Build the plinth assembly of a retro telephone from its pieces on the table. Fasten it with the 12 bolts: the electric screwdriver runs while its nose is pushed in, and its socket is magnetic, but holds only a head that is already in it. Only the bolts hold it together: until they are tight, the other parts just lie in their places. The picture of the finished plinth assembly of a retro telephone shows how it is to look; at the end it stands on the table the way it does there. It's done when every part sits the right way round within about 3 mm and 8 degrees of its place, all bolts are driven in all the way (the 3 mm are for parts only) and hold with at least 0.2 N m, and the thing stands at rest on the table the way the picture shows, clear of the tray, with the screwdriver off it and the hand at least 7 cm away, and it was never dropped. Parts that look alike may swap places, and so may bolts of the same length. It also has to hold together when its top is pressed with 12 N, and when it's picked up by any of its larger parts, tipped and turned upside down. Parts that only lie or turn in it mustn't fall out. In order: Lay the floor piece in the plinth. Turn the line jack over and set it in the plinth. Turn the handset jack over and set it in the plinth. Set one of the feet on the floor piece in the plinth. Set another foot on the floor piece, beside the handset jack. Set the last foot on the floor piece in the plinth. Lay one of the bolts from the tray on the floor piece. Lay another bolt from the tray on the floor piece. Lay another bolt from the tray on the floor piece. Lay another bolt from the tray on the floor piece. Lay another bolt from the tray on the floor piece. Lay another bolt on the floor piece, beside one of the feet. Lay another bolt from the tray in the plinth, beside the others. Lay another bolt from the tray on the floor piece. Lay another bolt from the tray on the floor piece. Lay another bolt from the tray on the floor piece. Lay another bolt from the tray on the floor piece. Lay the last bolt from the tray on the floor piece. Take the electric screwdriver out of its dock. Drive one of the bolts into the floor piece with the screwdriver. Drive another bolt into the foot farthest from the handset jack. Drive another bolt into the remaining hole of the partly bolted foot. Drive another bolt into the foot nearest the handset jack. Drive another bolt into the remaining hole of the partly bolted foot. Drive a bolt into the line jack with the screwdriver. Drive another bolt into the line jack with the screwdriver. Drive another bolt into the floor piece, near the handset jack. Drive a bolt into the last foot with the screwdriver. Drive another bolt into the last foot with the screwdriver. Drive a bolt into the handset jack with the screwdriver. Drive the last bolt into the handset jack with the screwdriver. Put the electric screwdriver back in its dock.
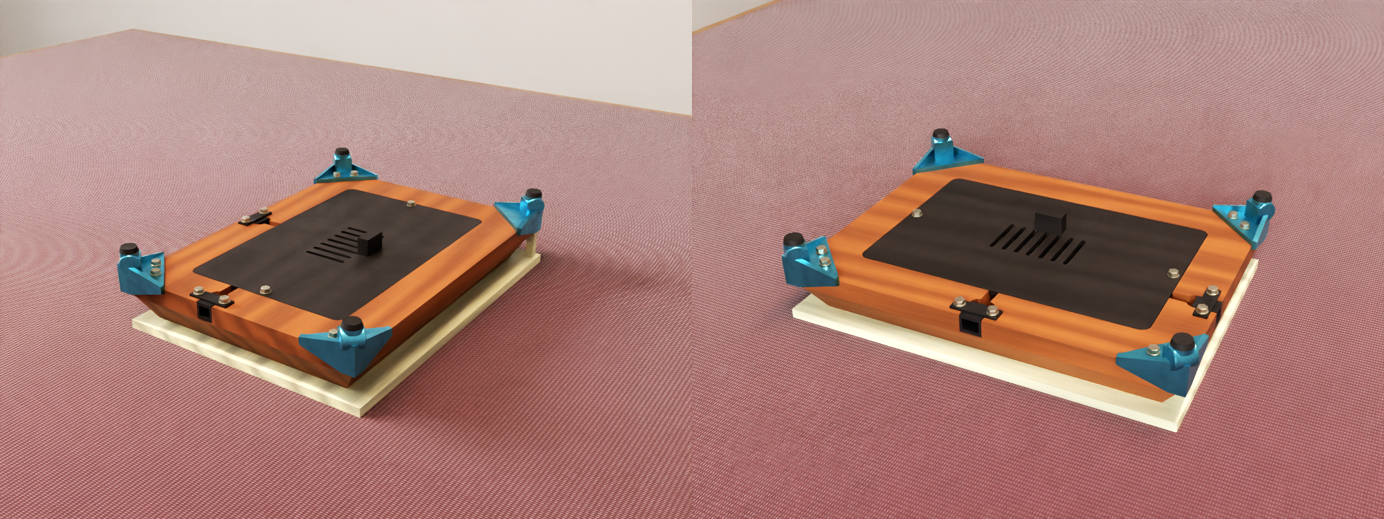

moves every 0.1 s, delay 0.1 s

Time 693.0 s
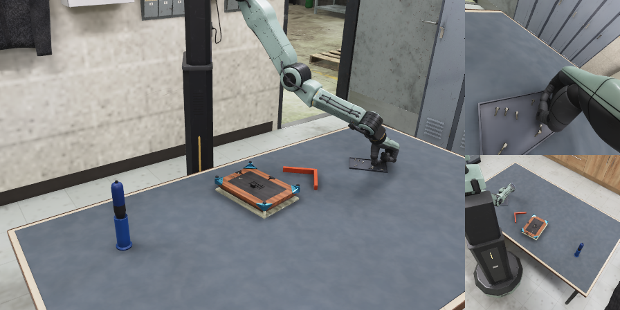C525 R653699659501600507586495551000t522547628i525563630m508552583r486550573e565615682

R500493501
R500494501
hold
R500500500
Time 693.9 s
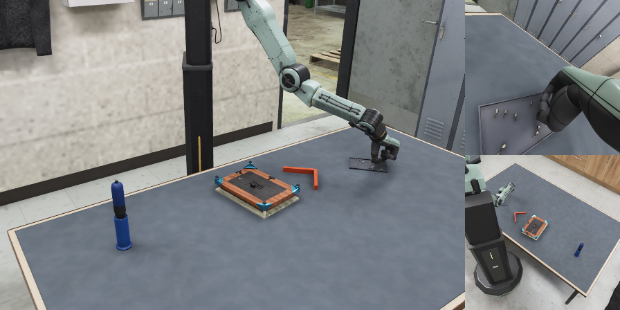C525 R653696659501600507586495551000t522547628i525563630m508552582r486550573e564616683

R489483497500506500500r500500501
R482480495500510500500m500500501
R475482494500513500500
R471485493500515500500r500500501
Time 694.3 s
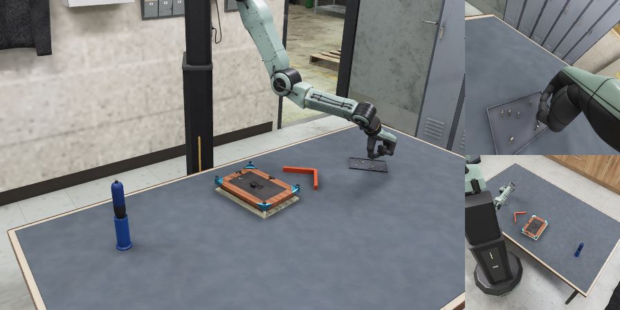C525 R647689657503600507591495540000t522547628i525563630m508552583r486550573e556621687

R470488491500516501500
R471490492500516501500m500500501
R471491492500517500500
R470492493500517500500
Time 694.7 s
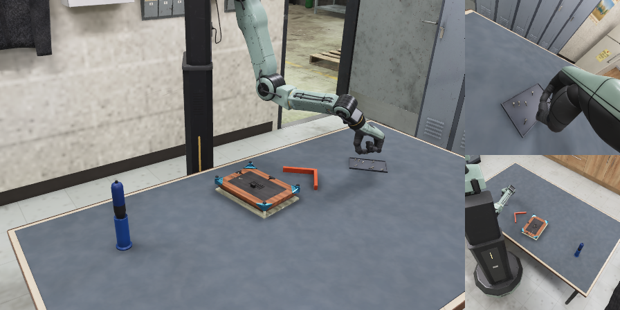C525 R635684654504600506598495517000t522547628i525563630m508552584r486550574e542629695

R470493493500517501500
R470494492500517501500r500499501
R469494492500517501500
R469494492500517500500
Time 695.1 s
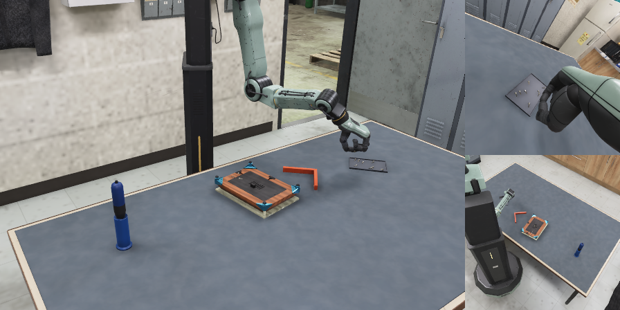C525 R622681650506600505599495491000t522547628i525563630m508552584r486549575e530633704

R469494492500517500500
R469494492500516501500
R469494492500516501500
R469495491500517501500
